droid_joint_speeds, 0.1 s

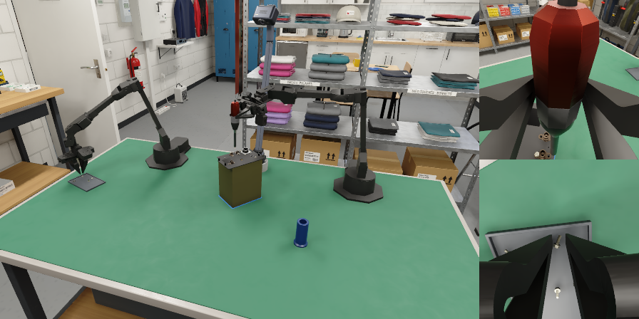R joints -47 18 104 0 58 63, 333 -765 789, 0 1 -100, -94 35 1, 11. L joints 89 9 83 -70 57 -99, 228 -43 1104, 79 -53 -30, -55 -83 1, 33. Camera 1341 318 1507, -85 -26 -45, -29 96 0

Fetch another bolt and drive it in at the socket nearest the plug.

[0.00, 0.00, 0.00, 0.00, 0.00, 0.00, 0.84, -0.01, -0.03, 0.09, -0.03, -0.03, 0.06, 0.66]
